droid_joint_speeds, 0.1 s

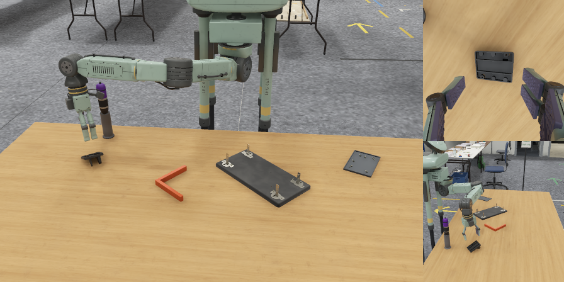R joints 24 104 94 75 -98 -96 -43, 545 -513 113, 11 8 -99, 81 57 14, 84. Torso joints 605. Base. Camera 1743 63 788, -86 -9 -50, -10 100 -1

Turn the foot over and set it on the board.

[0.06, -0.03, 0.08, 0.04, 0.12, 0.01, -1.32, 0.30, 0.000, 0.000, 0.000, 0.00]
